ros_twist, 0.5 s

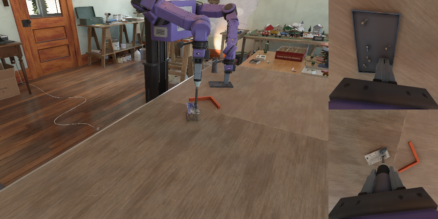R 494 -523 201, 0 0 -100, -36 93 0, 34. L 471 -25 15, 0 0 -100, -39 92 0, 2. Base. Camera 920 -1443 524, -50 74 -45, 83 55 0

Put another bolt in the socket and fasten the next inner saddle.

right_twist: {linear: {x: 0.001, y: 0.000, z: -0.008}, angular: {x: 0.00, y: 0.00, z: 0.00}}
right_gripper: {position: 0.001}
left_twist: {linear: {x: 0.000, y: 0.000, z: 0.000}, angular: {x: 0.00, y: 0.00, z: 0.00}}
left_gripper: {position: 0.000}
cmd_vel: {linear: {x: 0.000, y: 0.000}, angular: {z: 0.000}}
